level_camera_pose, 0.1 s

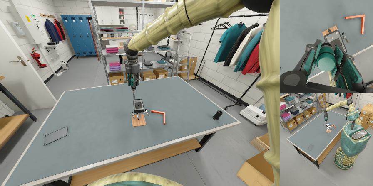R -47 338 576, 0 100 1, 82 1 -57, 32. Base. Head 11 36. Camera 708, 0 59 80, 100 0 0
R488584394500600501582501443032 B500500500 E500500

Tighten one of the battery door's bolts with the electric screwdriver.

R488583389500600501582501443010
